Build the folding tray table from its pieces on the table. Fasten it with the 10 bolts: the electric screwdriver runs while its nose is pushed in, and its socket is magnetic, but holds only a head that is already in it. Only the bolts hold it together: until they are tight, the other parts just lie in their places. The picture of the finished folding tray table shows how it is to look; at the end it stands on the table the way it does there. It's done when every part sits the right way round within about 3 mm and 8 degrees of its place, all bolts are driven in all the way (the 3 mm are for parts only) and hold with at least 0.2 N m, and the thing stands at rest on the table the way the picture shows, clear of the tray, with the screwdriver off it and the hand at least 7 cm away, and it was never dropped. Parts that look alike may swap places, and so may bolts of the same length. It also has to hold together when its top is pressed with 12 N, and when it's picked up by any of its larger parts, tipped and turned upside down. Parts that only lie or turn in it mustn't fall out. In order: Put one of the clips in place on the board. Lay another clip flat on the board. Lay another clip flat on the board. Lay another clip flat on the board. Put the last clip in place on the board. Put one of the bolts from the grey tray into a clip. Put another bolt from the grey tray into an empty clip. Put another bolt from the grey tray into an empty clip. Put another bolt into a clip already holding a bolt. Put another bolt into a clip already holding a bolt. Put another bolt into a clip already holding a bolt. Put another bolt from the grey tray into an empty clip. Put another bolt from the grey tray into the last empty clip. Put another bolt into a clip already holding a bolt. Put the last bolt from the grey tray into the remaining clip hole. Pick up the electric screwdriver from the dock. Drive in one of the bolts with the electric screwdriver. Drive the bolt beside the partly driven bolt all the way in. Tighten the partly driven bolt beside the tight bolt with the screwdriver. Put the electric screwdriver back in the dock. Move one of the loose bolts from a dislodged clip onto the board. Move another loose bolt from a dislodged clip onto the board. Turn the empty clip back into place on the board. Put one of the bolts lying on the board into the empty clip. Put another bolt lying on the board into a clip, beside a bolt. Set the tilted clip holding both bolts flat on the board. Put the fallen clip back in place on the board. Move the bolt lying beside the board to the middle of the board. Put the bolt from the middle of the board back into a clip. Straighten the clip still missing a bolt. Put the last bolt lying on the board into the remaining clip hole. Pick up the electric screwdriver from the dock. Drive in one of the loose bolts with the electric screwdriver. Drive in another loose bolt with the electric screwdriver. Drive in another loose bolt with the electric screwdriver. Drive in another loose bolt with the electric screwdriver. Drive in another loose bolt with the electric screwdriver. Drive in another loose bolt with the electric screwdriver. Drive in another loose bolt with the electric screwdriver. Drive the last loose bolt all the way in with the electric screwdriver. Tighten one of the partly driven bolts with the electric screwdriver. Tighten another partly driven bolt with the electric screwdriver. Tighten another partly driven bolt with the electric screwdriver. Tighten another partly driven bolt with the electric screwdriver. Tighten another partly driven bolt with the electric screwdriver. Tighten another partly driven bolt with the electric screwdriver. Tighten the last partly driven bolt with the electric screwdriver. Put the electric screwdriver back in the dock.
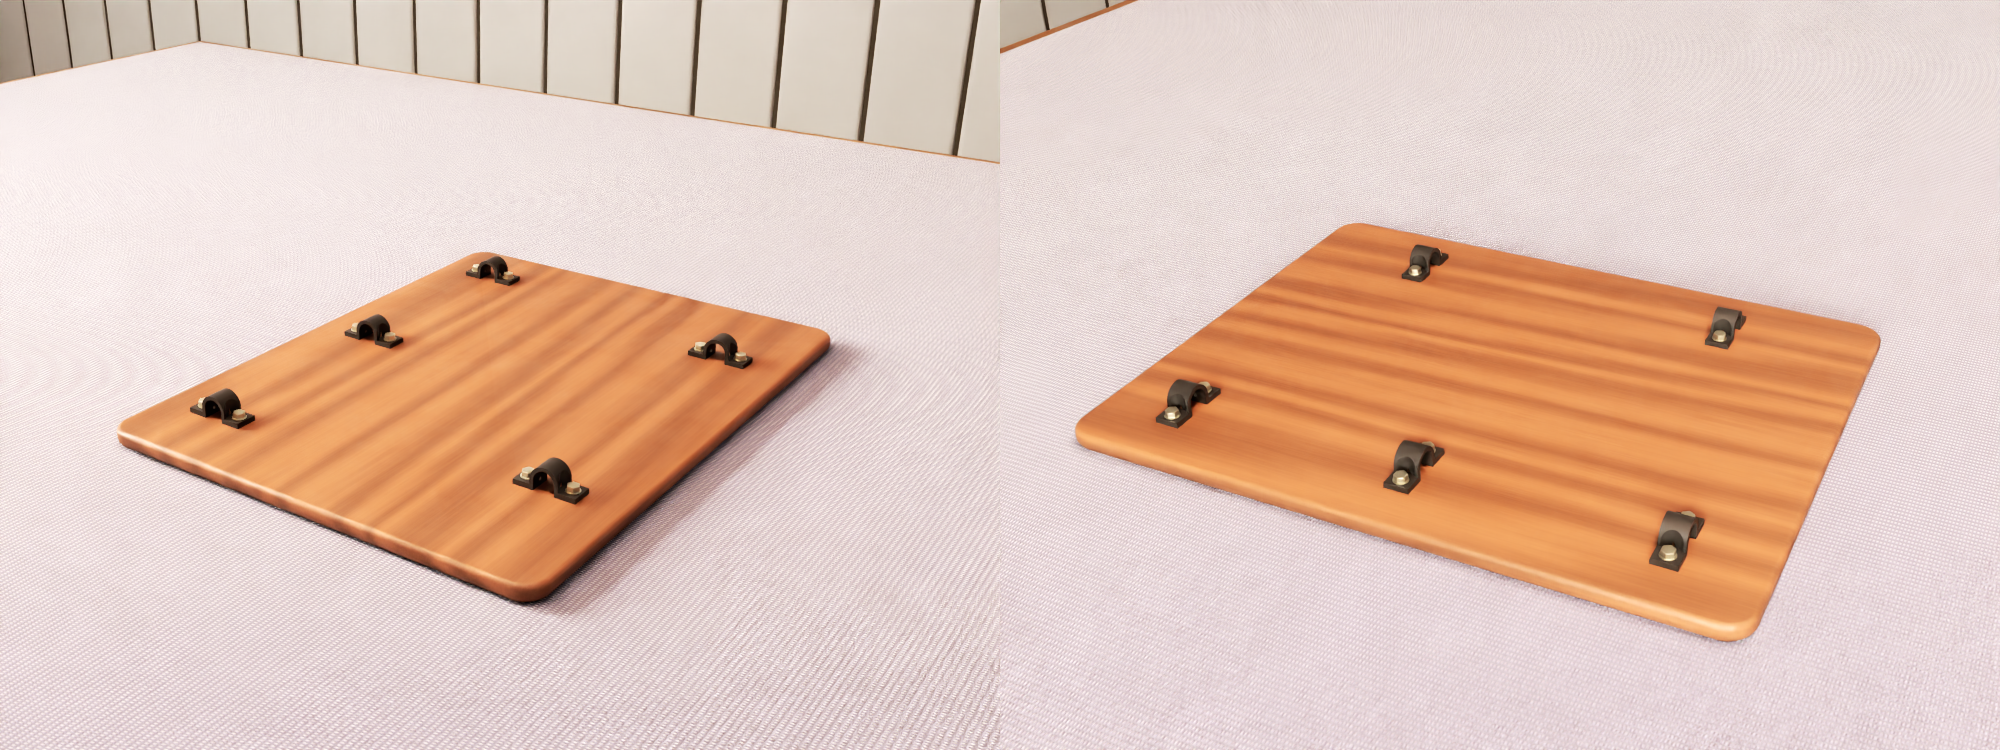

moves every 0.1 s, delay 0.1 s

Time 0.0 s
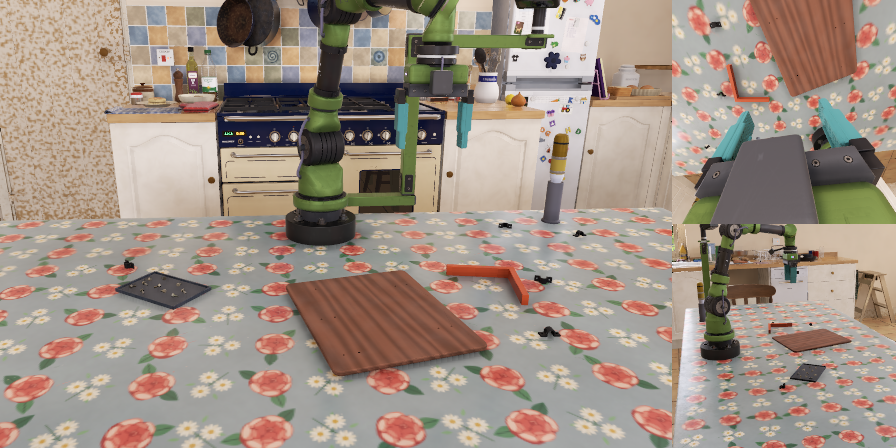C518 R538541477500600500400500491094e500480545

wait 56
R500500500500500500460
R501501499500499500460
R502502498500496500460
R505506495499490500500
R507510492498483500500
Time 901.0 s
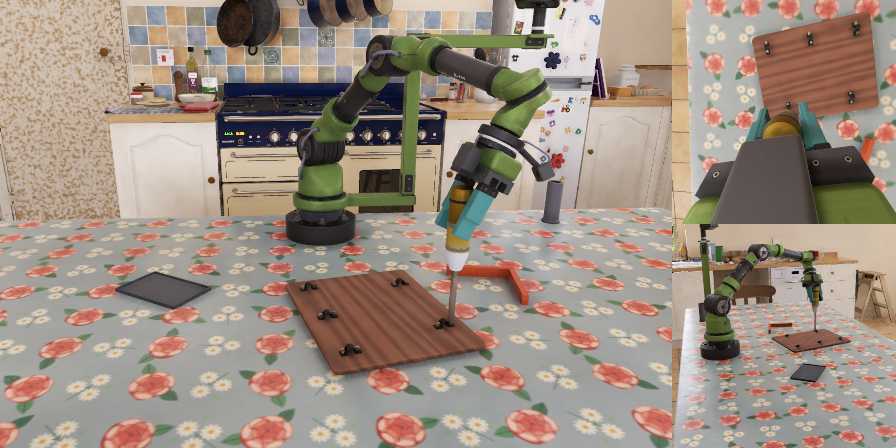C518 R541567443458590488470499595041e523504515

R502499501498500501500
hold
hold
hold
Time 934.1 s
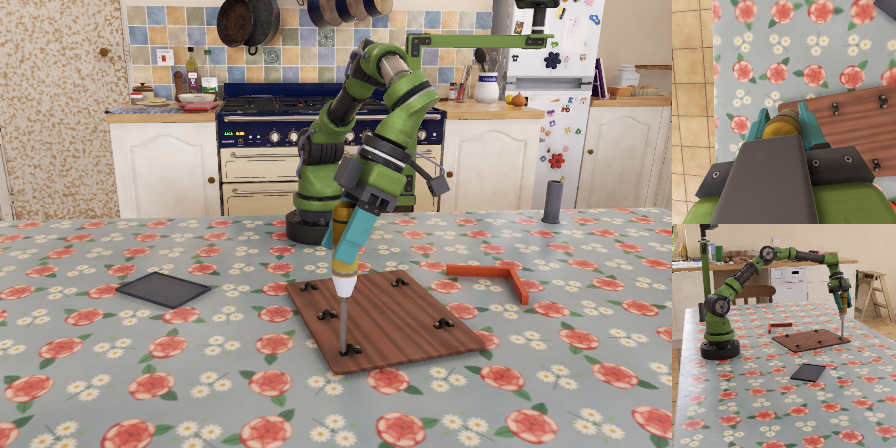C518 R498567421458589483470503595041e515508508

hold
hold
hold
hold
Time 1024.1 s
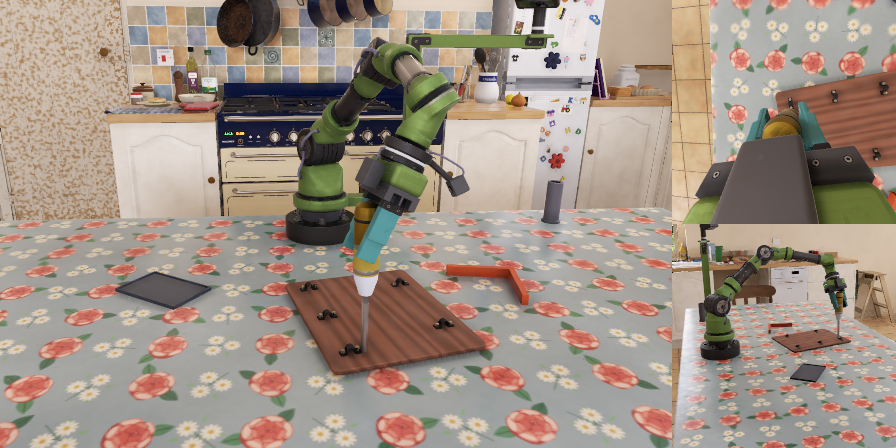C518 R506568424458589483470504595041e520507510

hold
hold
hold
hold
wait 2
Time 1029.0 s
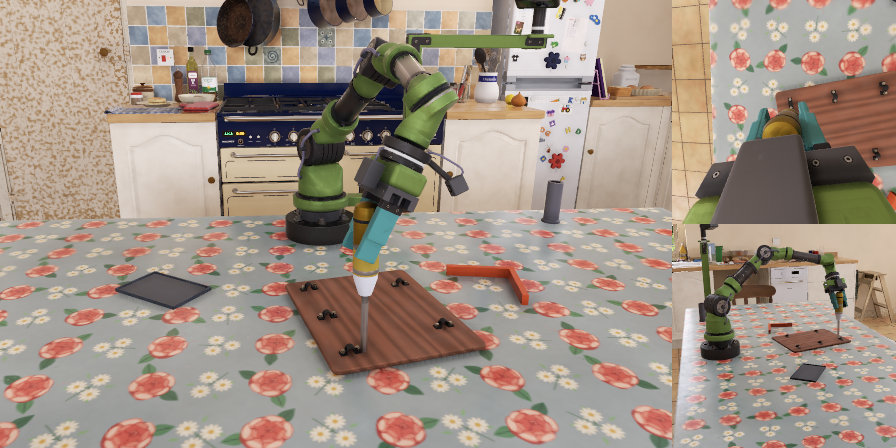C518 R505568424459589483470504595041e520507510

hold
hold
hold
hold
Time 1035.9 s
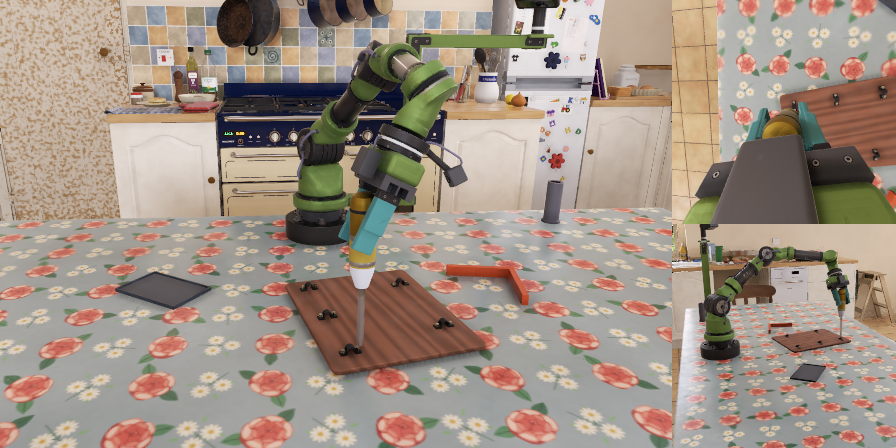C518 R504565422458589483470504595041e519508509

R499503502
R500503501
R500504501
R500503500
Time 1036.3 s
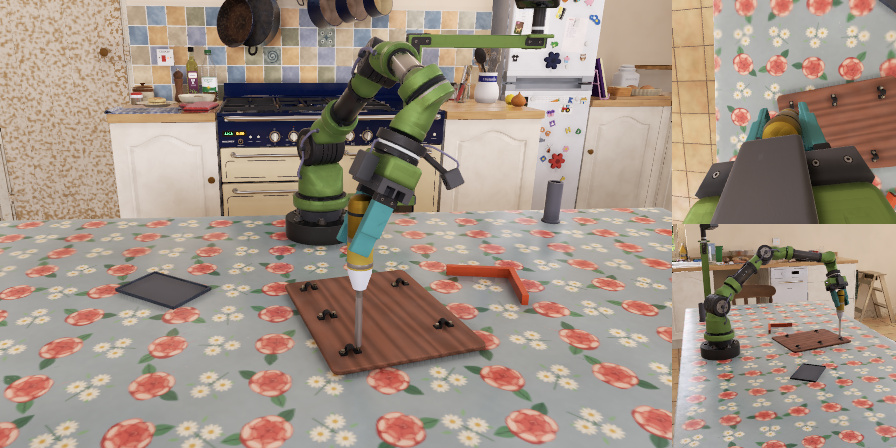C518 R503566423458589483470504595041e519507510

R500503500
R500504500
R500504500
R501504500
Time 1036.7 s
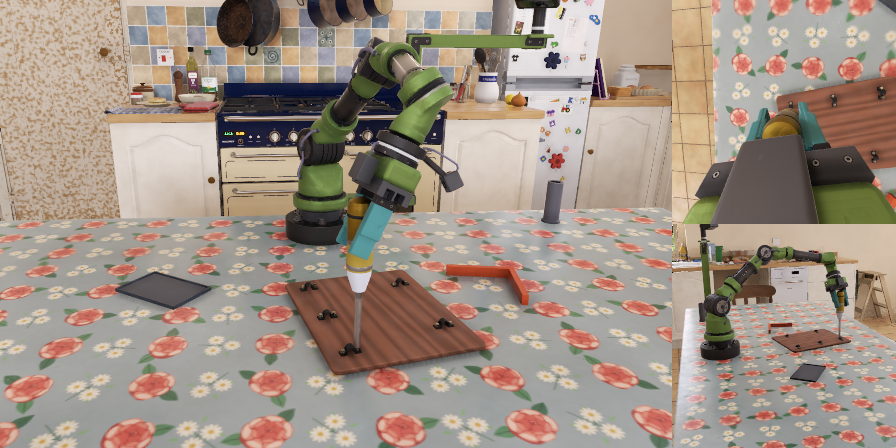C518 R503567423458589483470504595041e519507510

hold
hold
R500504500
hold
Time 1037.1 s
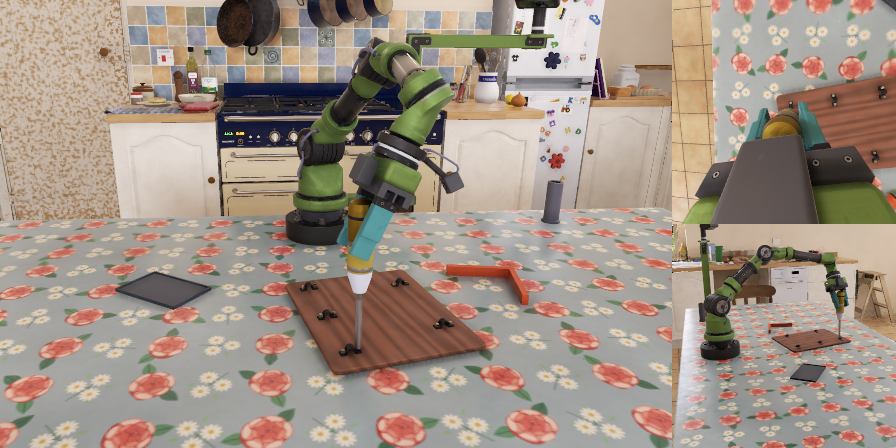C518 R503567423458589483470504595041e519507510

R500504500
hold
R500504500
hold
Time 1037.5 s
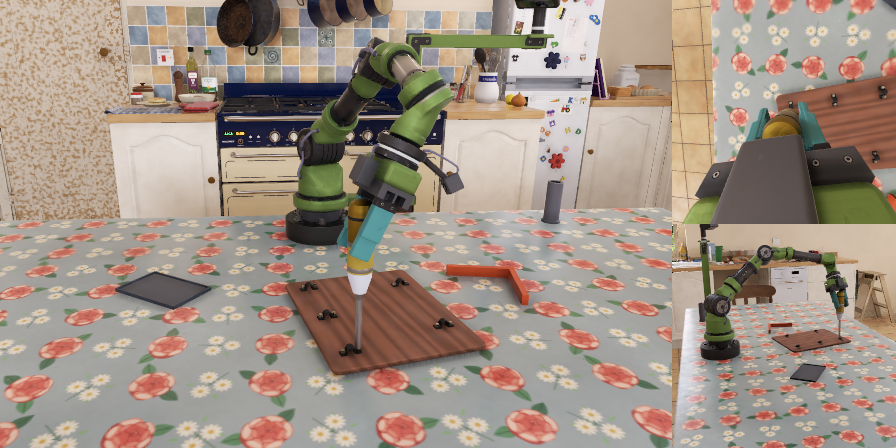C518 R503567423458589483470504595041e519507510

hold
hold
hold
hold
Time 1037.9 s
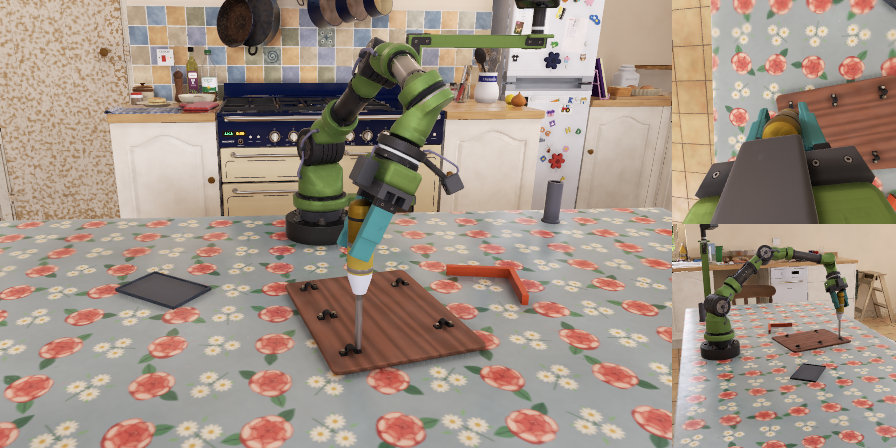C518 R503567423458589483470504595041e519507510

hold
hold
hold
hold
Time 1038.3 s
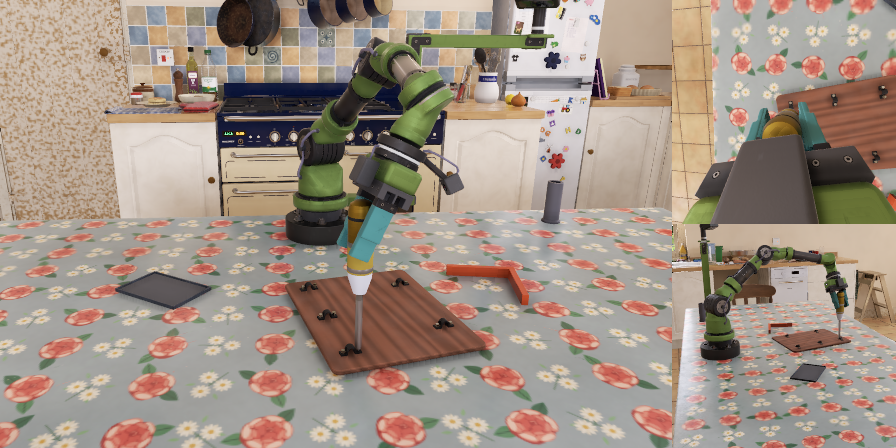C518 R503567423458589483470504595041e519507510

hold
hold
hold
hold
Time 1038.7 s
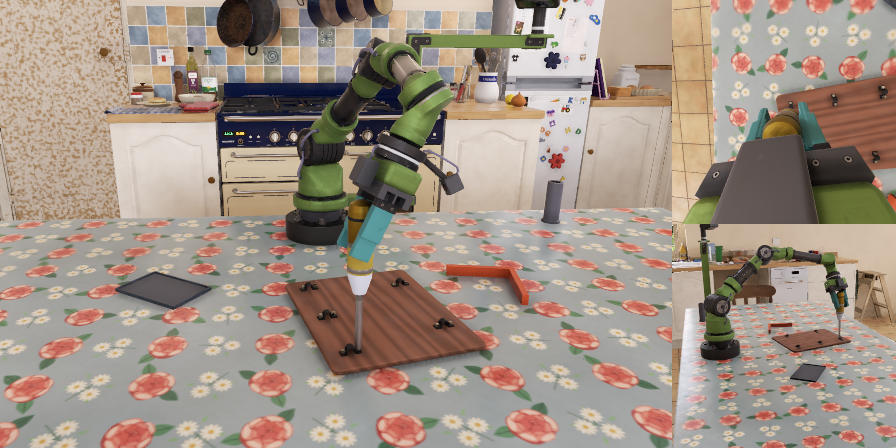C518 R503568423458589483470504595041e519507510

hold
hold
hold
hold
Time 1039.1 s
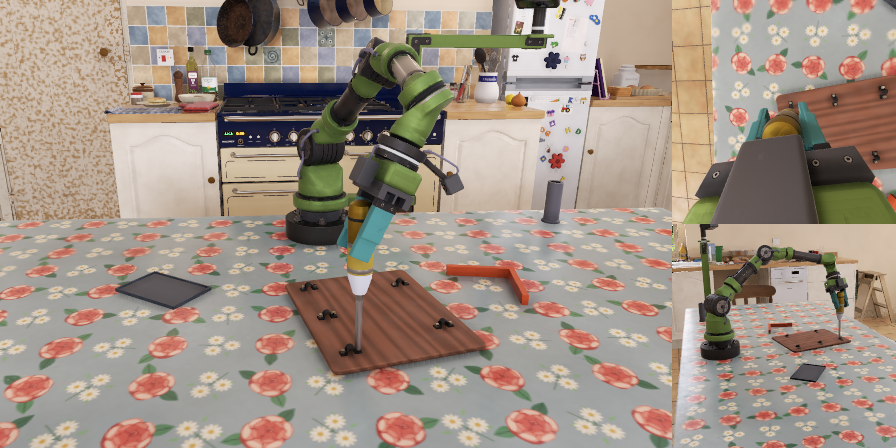C518 R503568423458589483470504595041e519507510

hold
R500502500
R500500500
hold
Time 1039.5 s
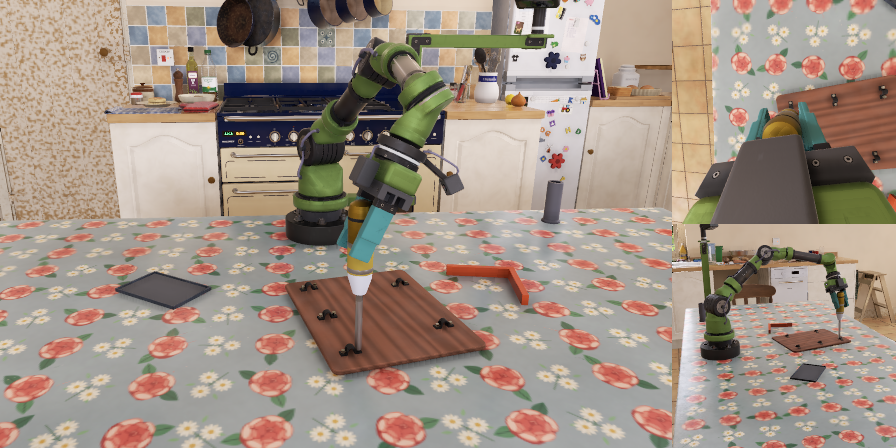C518 R503568423458589483470504595041e519507510

R500500500
hold
hold
hold
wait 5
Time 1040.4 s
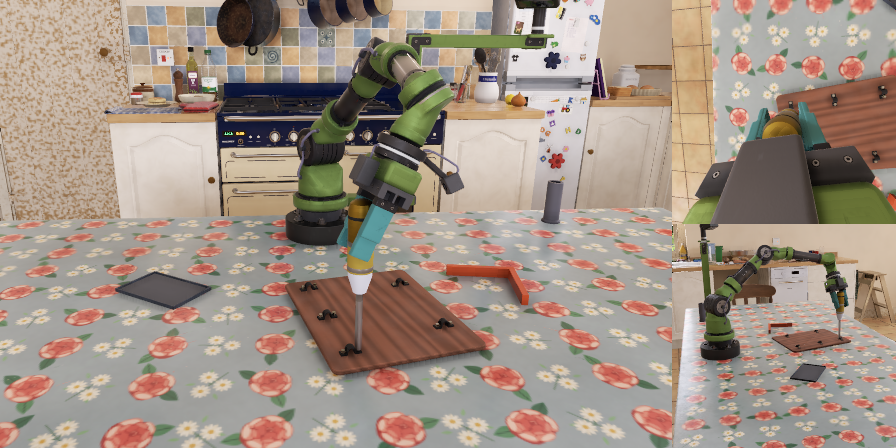C518 R503567423458589483470504595041e519507510

hold
hold
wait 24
R499500503498500499500
R497501509493500497500
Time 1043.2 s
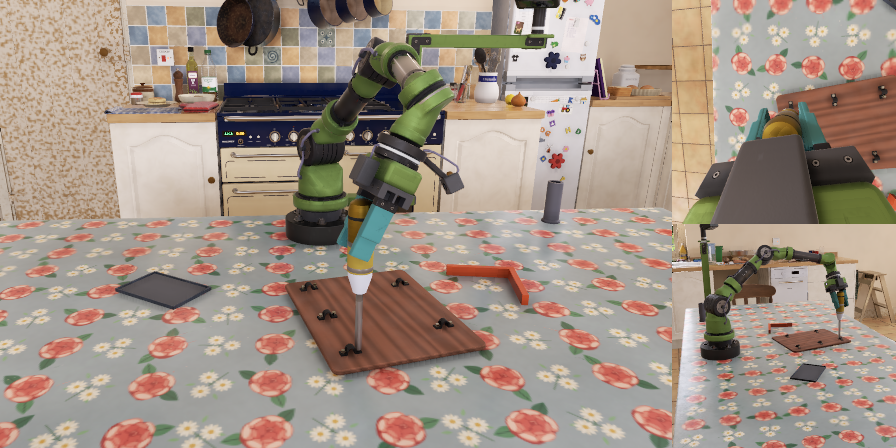C518 R503567424458589482470505595041e519506511

R495502514489500496500
R494502518486500495500
R494503519485500495500
R494503519486500495500
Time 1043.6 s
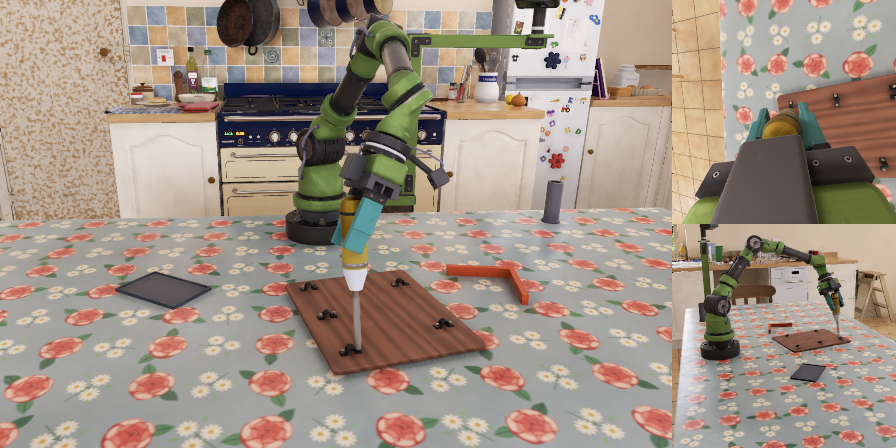C518 R501568430463587467470523593041e518497521

R494504516488500496500
R495504513490500496500
R497503510493501497500
R498502507495501498500
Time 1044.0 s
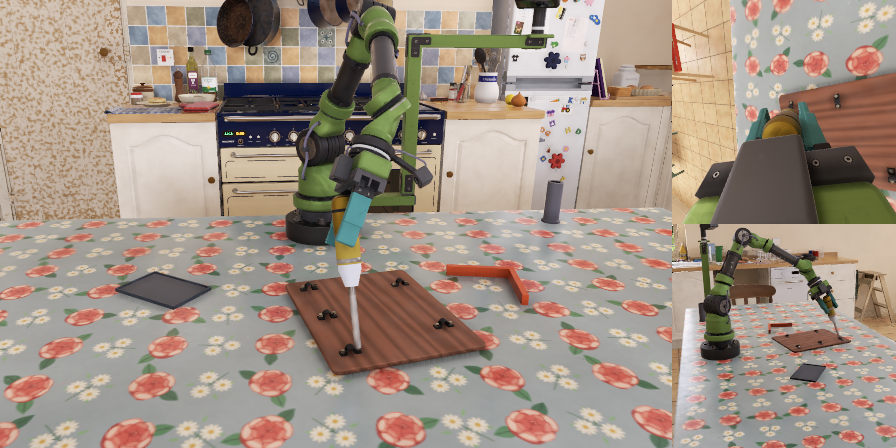C518 R499570437468581451472542586041e516488535

R499500504497500499500
R499497502
R500491498502500500500
R501483494505500501500
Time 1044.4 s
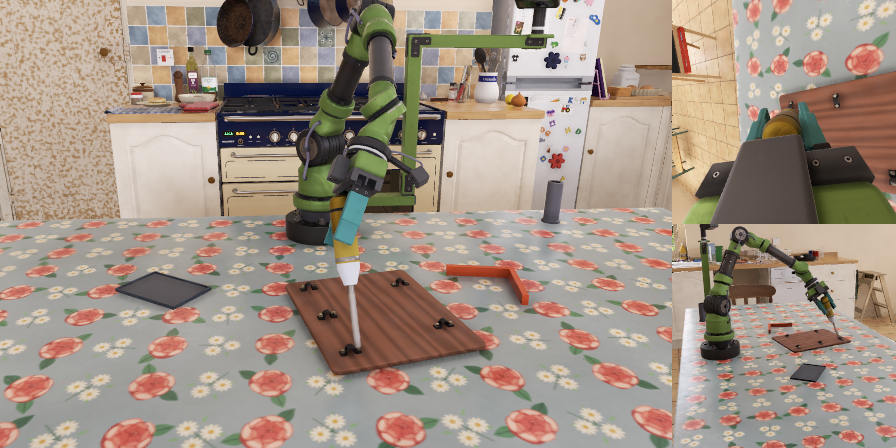C518 R499569438469581449473543586041e515487536

R499481497510500503500
R494484507514500505500
R490489515516500506500
R487495520517500506500
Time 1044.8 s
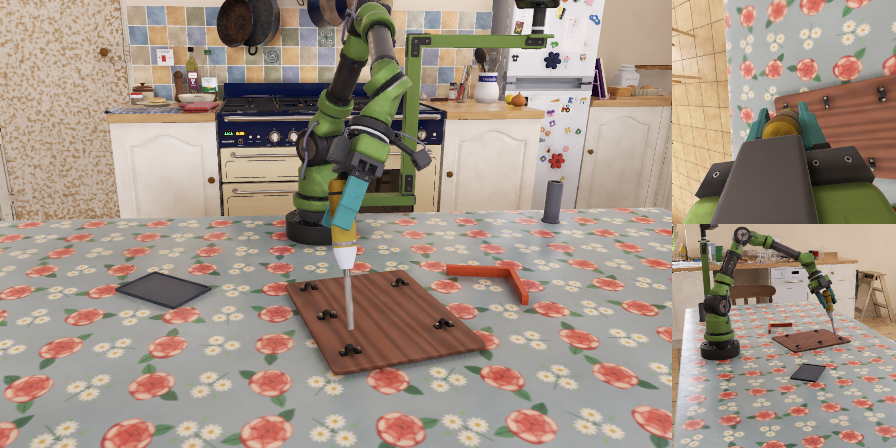C518 R497563439465586463471528592041e514487534

R488500519516500505500
R492503513513500504500
R496503506508500503500
R498501502
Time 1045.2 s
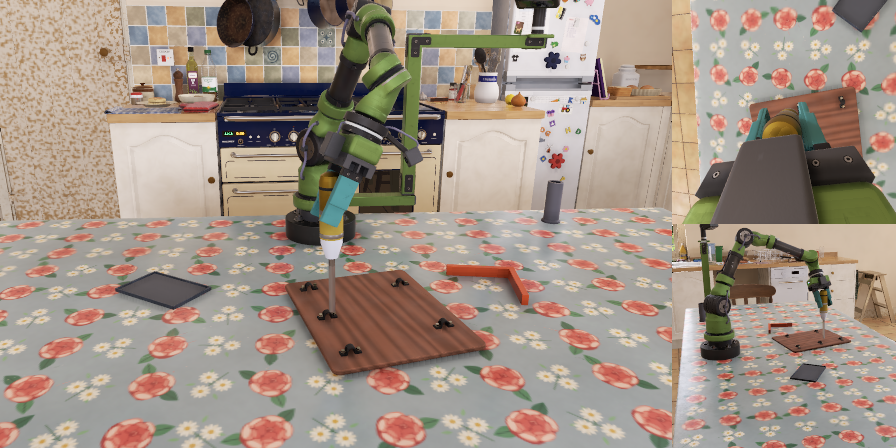C518 R493563446459589482470505595041e514489530

hold
hold
hold
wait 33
R501500502
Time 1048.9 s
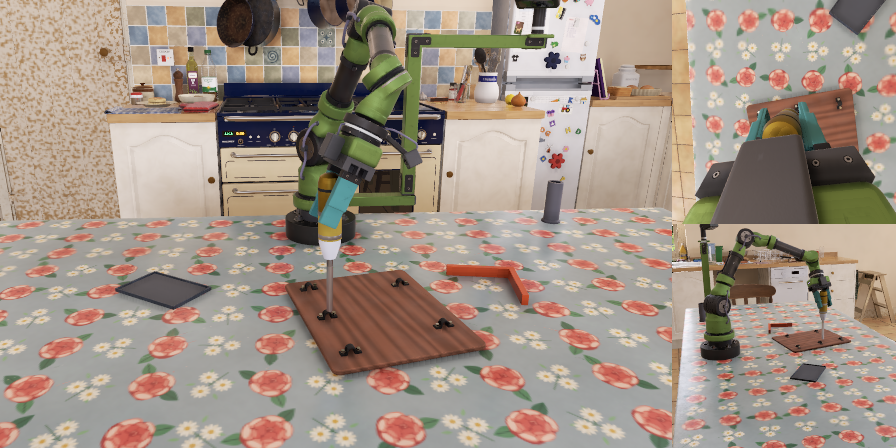C518 R493563446458589483470504595041e514489530

R502501505
R503501508
R504502509
R504503508
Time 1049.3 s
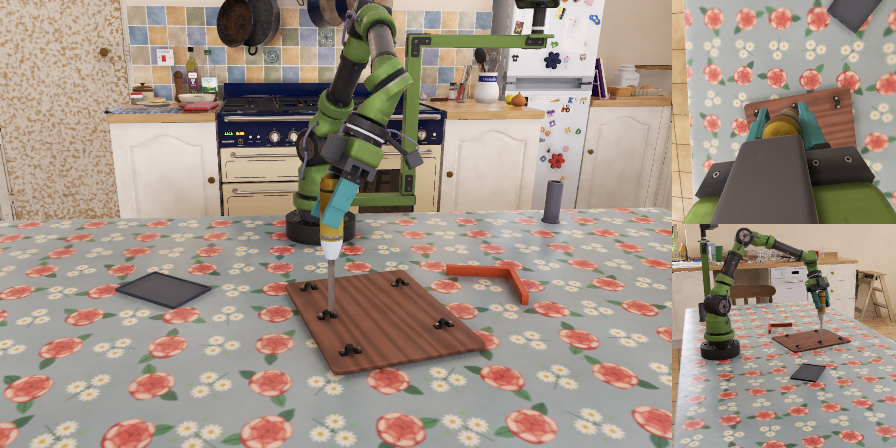C518 R494565449458589483470505595041e514488532

R502503505
R501503502
R501503501
R501503501
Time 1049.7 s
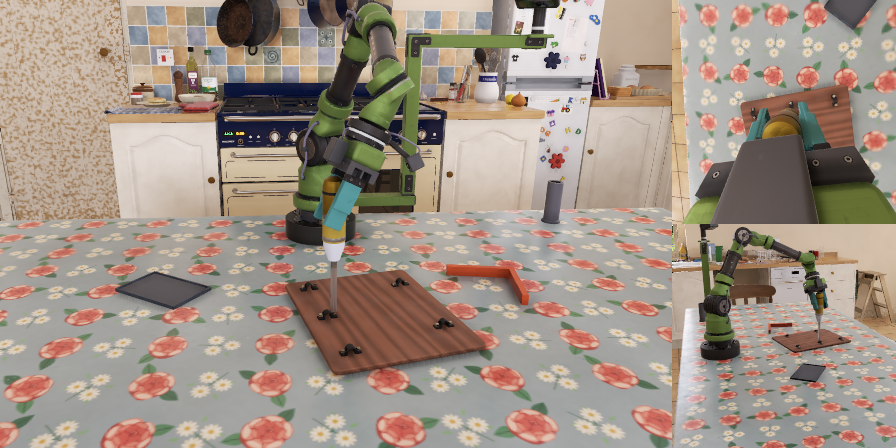C518 R495566450458589483470505595041e514488533

R500503500
R500504500
R500504500
R500504501
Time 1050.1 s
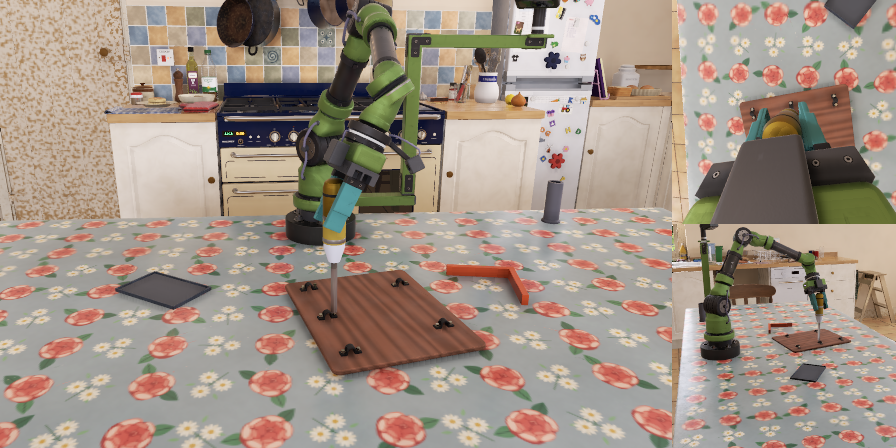C518 R494567450458589483470504595041e514488533

R500504501
R500504501
hold
R501505500
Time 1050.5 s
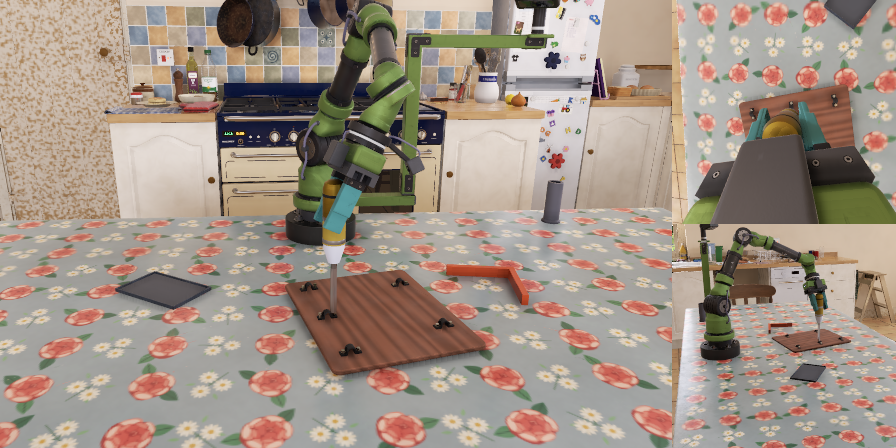C518 R495567451458589483470504595041e515488533

hold
hold
R500504500
hold
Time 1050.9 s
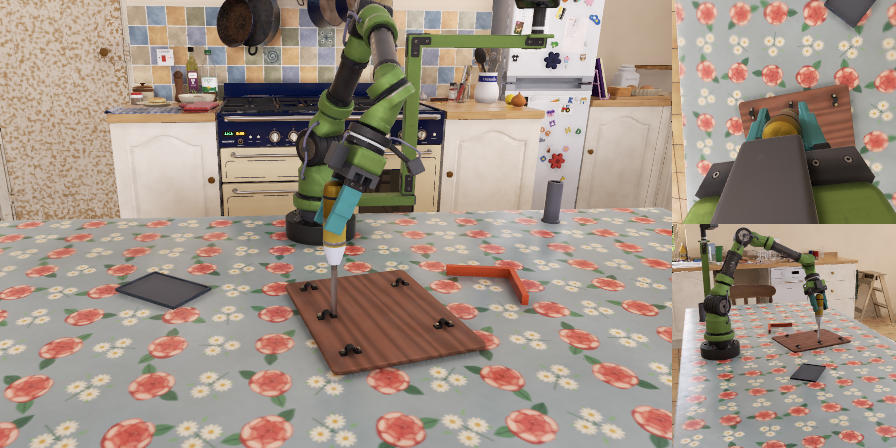C518 R495567450458589483470504595041e515488533

hold
hold
hold
hold
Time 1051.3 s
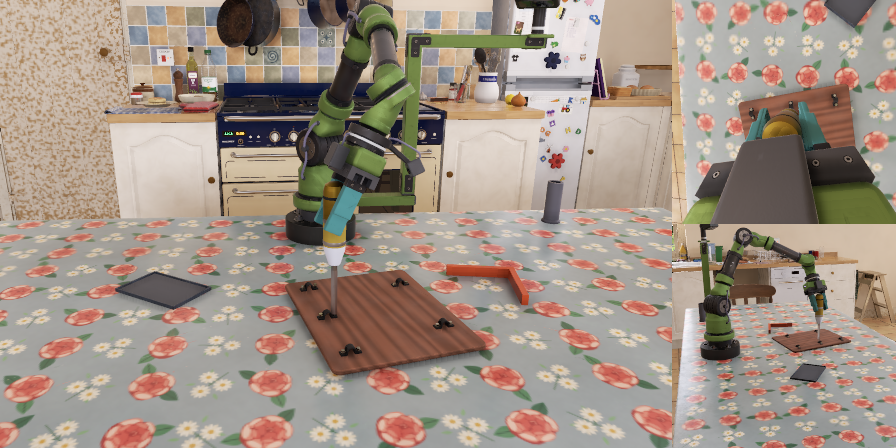C518 R495568450458589483470504595041e515488533

hold
hold
hold
hold
